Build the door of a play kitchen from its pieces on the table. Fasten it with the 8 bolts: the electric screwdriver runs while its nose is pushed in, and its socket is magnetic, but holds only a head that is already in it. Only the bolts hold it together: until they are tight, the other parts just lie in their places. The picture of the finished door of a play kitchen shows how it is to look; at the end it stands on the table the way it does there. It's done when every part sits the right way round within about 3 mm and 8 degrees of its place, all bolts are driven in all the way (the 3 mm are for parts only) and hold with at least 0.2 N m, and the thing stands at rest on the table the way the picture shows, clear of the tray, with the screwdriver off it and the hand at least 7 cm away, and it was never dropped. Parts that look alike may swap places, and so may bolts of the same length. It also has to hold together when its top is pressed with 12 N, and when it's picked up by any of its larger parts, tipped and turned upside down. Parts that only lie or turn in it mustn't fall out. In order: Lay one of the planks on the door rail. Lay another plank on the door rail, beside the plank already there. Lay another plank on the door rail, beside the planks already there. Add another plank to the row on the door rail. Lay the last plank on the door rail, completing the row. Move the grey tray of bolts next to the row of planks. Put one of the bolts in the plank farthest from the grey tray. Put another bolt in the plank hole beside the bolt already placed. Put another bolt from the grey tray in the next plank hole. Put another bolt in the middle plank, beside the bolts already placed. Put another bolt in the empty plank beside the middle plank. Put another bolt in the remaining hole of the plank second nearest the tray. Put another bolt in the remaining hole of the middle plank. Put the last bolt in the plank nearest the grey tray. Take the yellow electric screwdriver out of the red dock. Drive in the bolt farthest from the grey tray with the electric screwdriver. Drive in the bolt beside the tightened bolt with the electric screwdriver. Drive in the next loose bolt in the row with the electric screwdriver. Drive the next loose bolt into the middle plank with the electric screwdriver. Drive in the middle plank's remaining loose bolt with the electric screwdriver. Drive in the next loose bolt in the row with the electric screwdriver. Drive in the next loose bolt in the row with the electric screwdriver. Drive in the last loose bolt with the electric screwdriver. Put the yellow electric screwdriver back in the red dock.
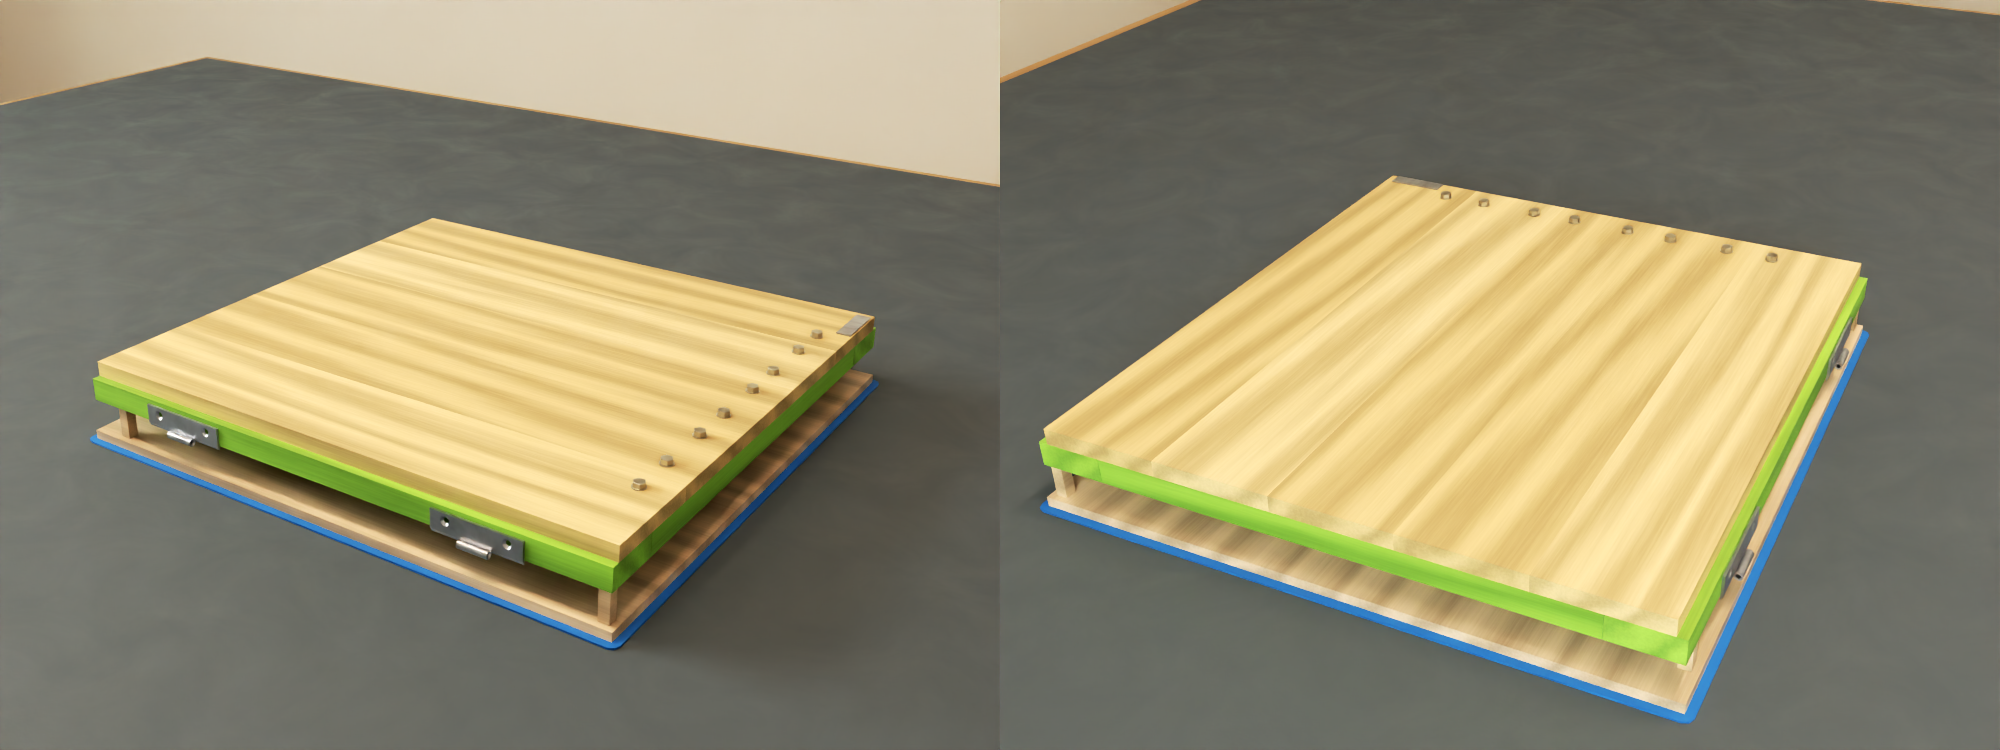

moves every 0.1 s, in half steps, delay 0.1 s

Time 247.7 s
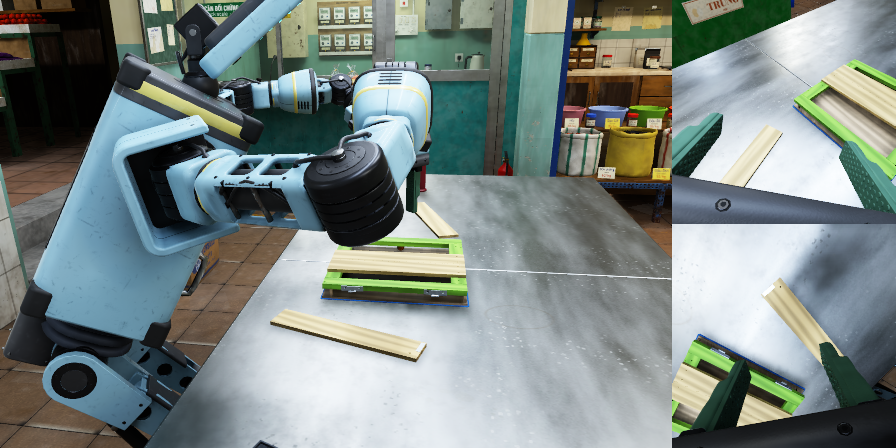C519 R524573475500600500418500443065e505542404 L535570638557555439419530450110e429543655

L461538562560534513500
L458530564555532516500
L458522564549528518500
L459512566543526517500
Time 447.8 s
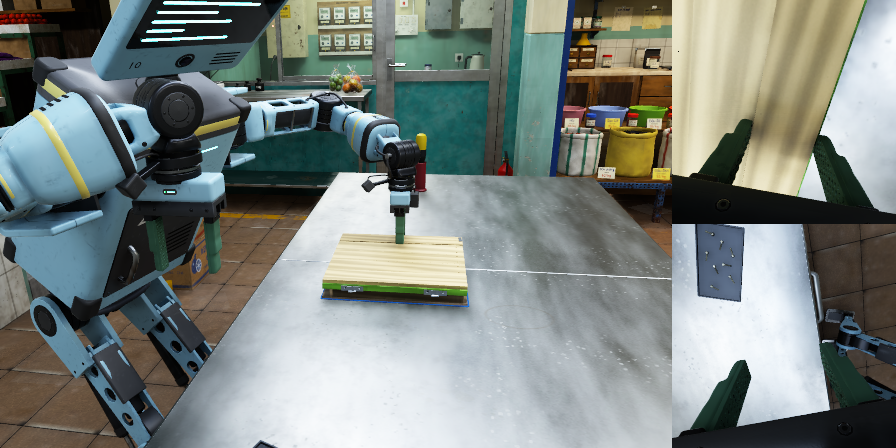C519 R448573424500600500401500517065e385543387 L539627582500600494516506599066e492552642

hold
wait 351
R500500500500500500507
R502504496500494500500 L500496500
R505508494500486500510 L500492500
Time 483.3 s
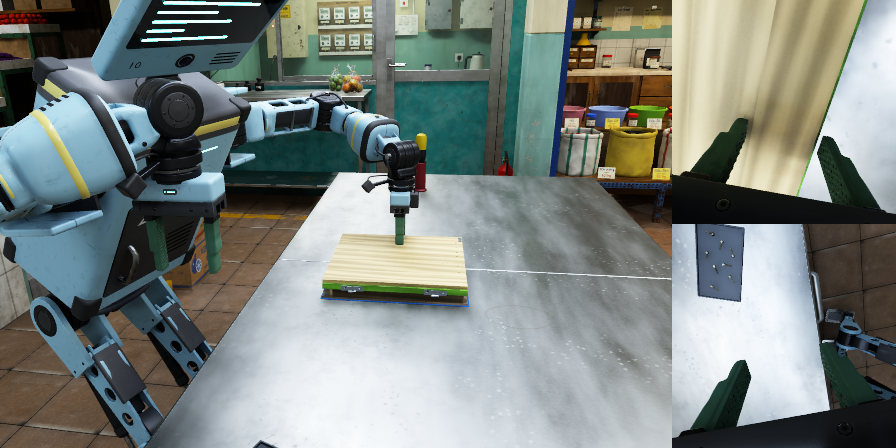C519 R448573424500600500401500517069e385543387 L539627582500600494516506599066e492552642

R509518488500472500500 L500482500
R511526482500460500507 L499472498
R515532476500448500500 L494458495
R517536472500438500507 L487446490
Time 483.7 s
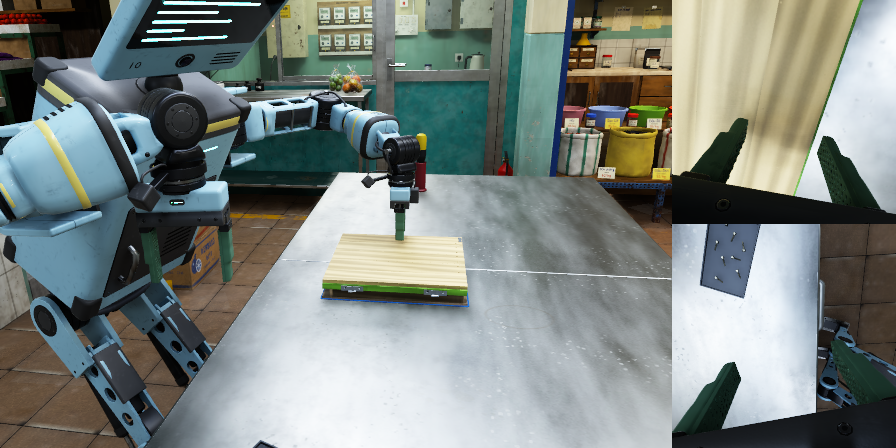C519 R450577421500600500400500497086e385545386 L539623582500600494516506599066e491551643

R517540472500436500500 L478436481
R518540471500434500507 L467432473503500500500
R518540471499434498500 L460426467e505474494
R518540471499434498507 L455424464503500500500
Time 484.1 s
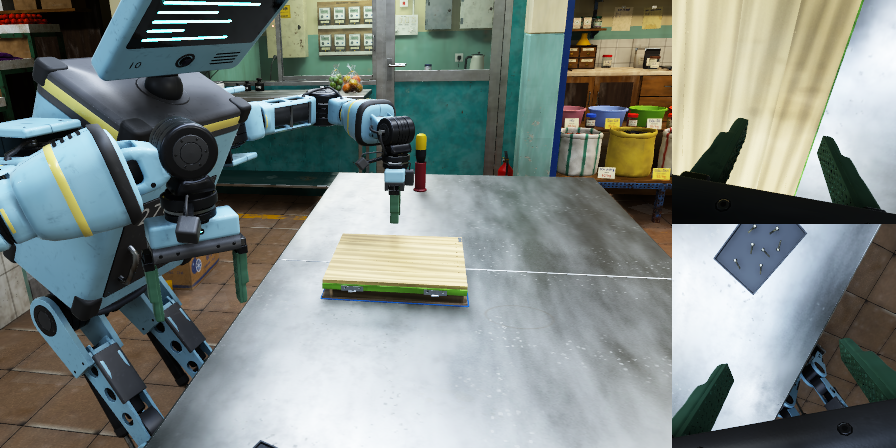C519 R454586415499600500413500451100e385549386 L534609578500600495516505599066e491549643

R516540471500434500500 L451424462503500500500
R517542472500434500500 L451426462504500502500
R518538471500434500500 L451424462504500502500
R520538473500434500500 L450424460e517462472
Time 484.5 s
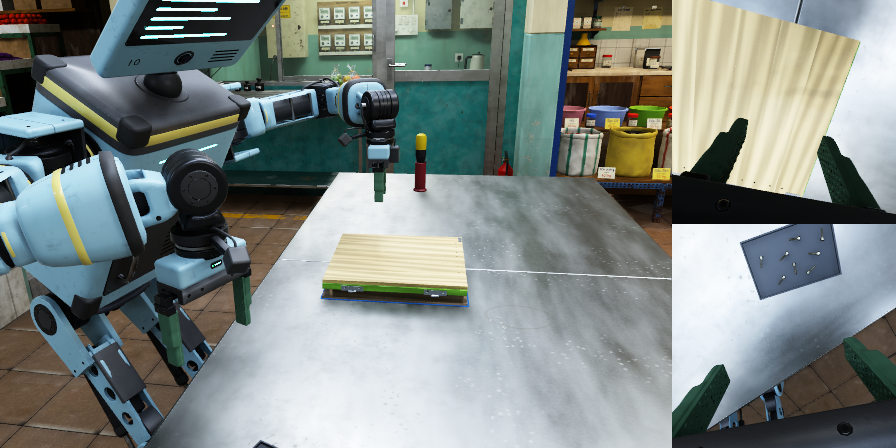C519 R458595409500600500448500415107e385552386 L524592569500600497516503599066e493543641

R518540471499434498500 L455430464503500500500
R517538472500434497500 L463438471
R518536471502436499500e507504500 L473454478503500500500
R518540471500434500500 L482472486e506482485
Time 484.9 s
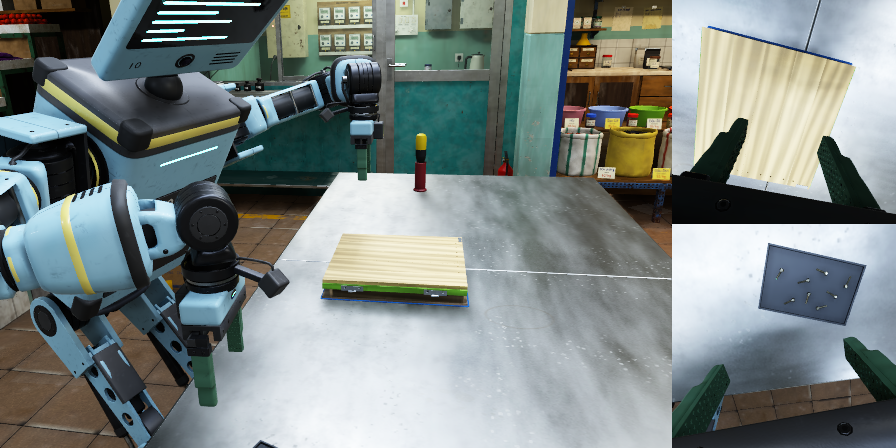C519 R462603403500600500495500400107e387556387 L514577562500600500516500599066e496536635

R518538471499434498500 L491488494
R518538474499434498500
R518542474500434500500
R520540473500434500500
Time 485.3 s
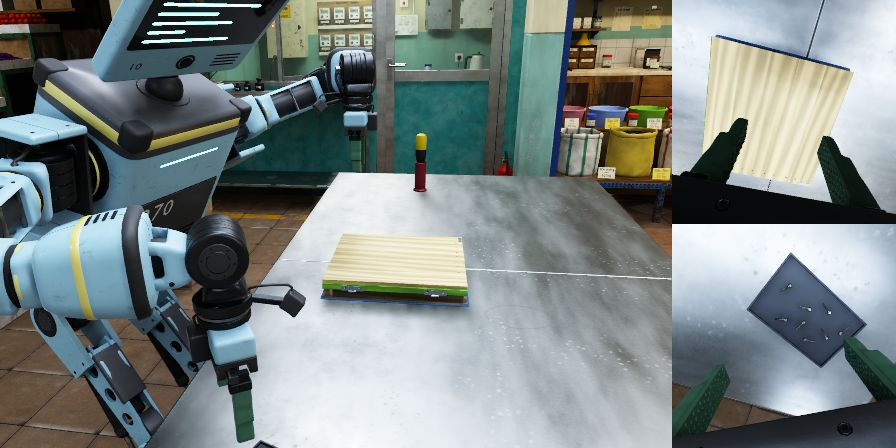C519 R466612396500600500544500410107e389557387 L512573560500600501516499599066e497533633

R517536472500440500500
R515532476500448500500
R510522483499462498500
R507514490499474498500
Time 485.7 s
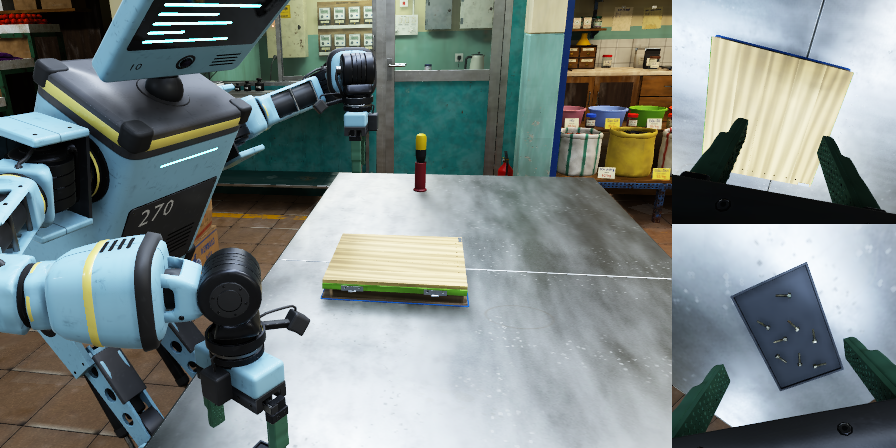C519 R470620391500600500579500438107e393560388 L512573560500600501516499599066e497534633

R504508495
R502502499500496500500
R500500500
hold
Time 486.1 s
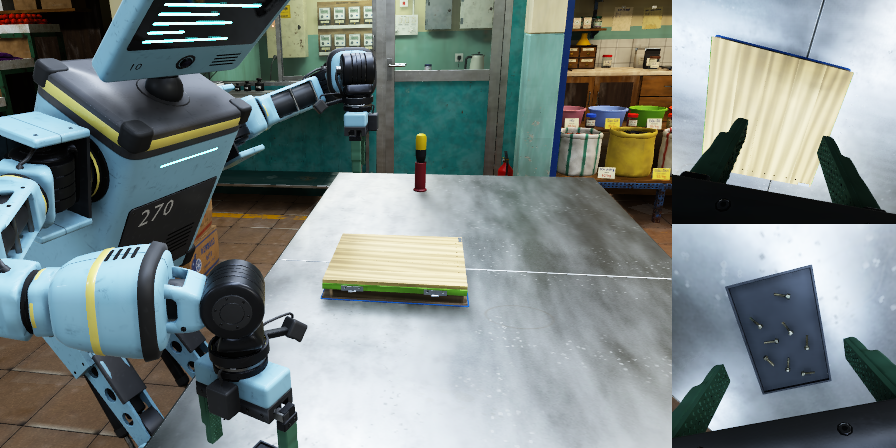C519 R471622389500600500586500448107e394561388 L512573560500600500516500599066e497534633

hold
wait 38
R500506500
R500514500
R500528500
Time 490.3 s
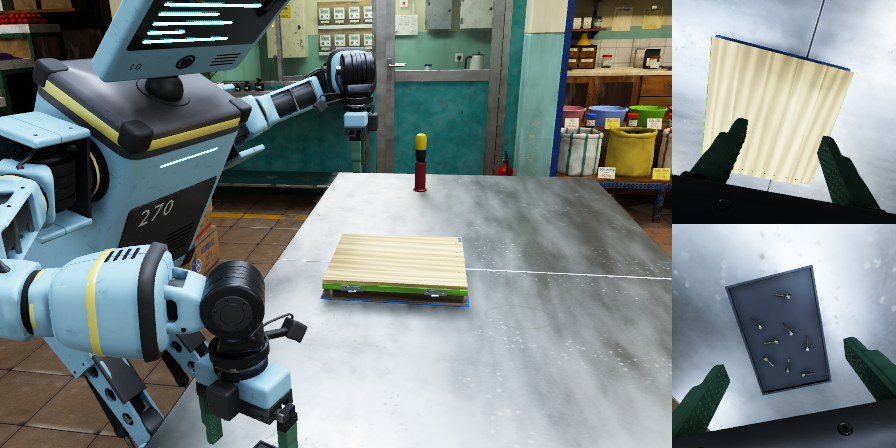C519 R471623389500600500586500448107e394561388 L512573560500600500516500599066e497534633

R502538499
R500544500
R500544500
R500536500
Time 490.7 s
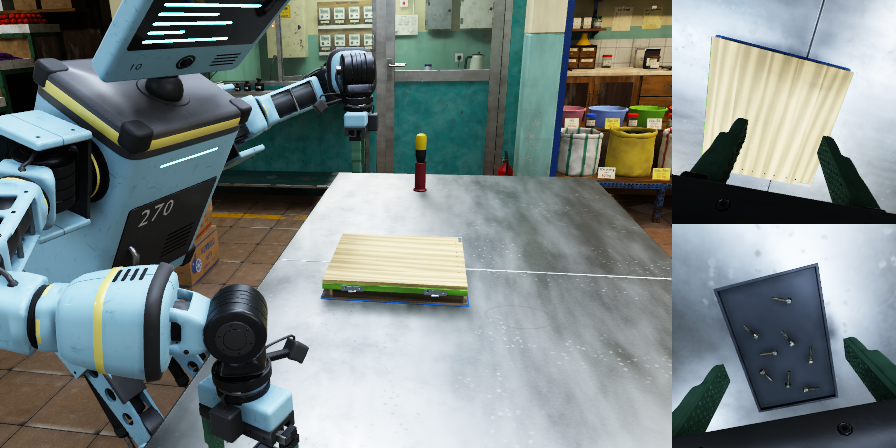C519 R471631389500600500586500448107e394564388 L512573560500600500516500599066e497534633

R500526500
R500516500
R500510500
hold
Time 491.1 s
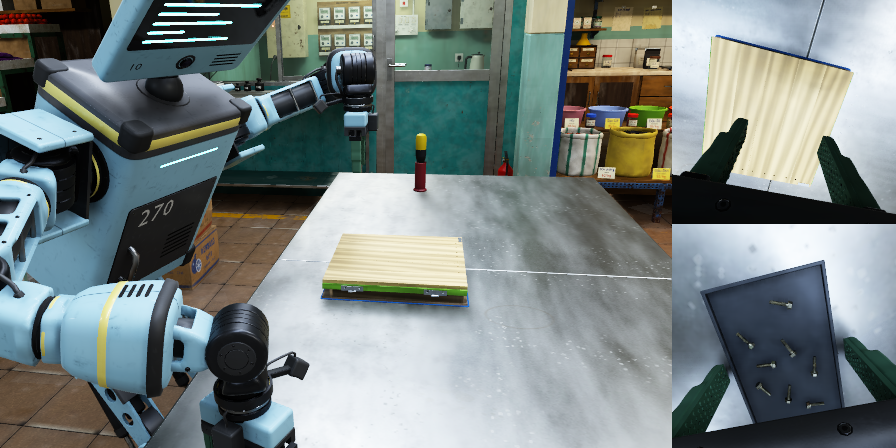C519 R471636389500600500586500448107e395567389 L512573560500600500516500599066e497534633

R498502501
hold
R500500500
hold
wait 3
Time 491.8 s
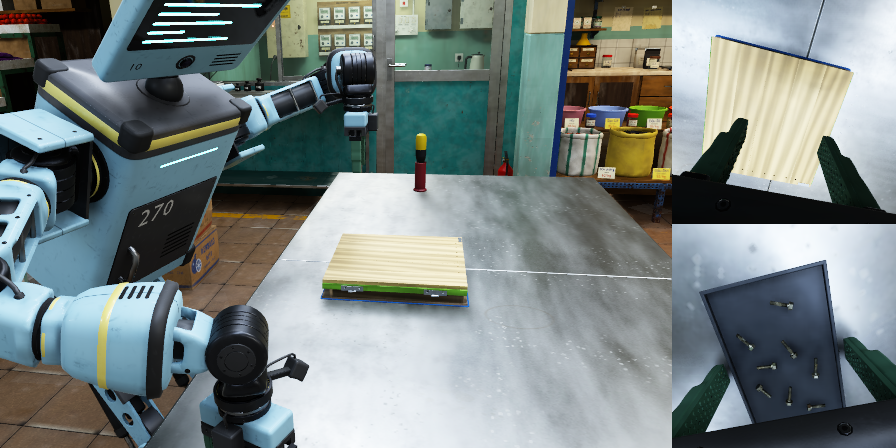C519 R471637389500600500586500448107e395567389 L512573560500600500516500599066e497534633

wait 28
R500500500500500500460
R500500500500500500460
R500500500500500500460
R500500500500500500490
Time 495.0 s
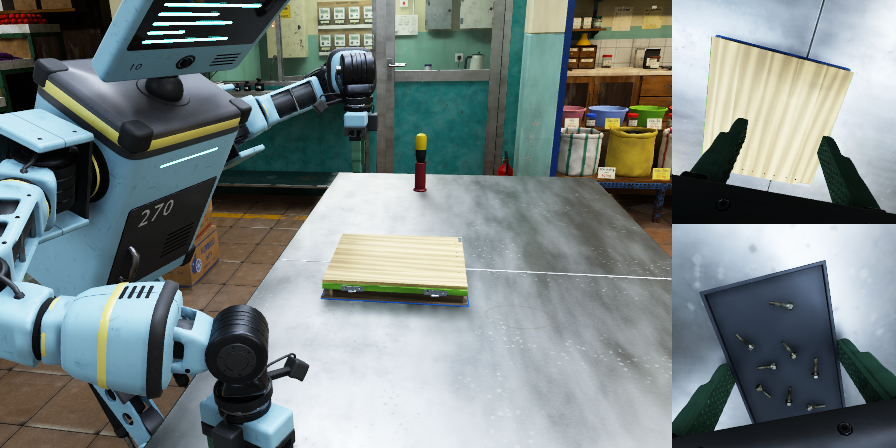C519 R471637389500600500586500448096e395567389 L512573560500600500516500599066e497534633

R500498500500500500490
R500496500500500500490
R500488500
R501478502
R501460502
R501440502
R500434500
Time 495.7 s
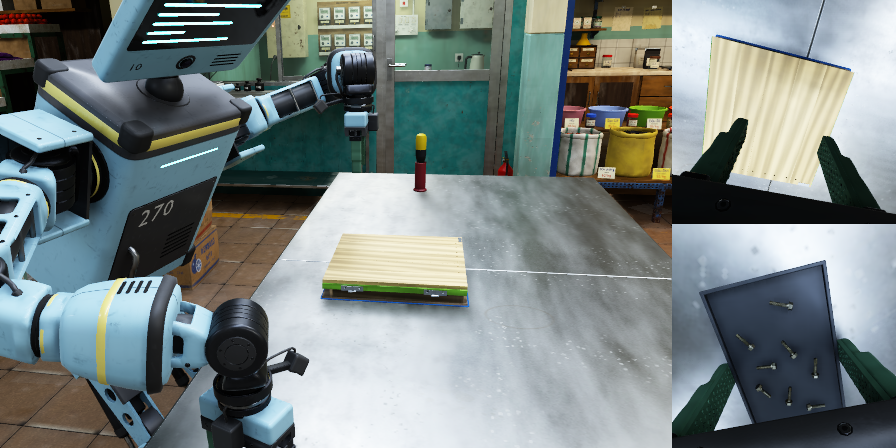C519 R471633389500600500586500448096e394566389 L512573560500600501516499599066e497534633

R502436499
R500448500e500476497 L500500500
R500460500
R500474500
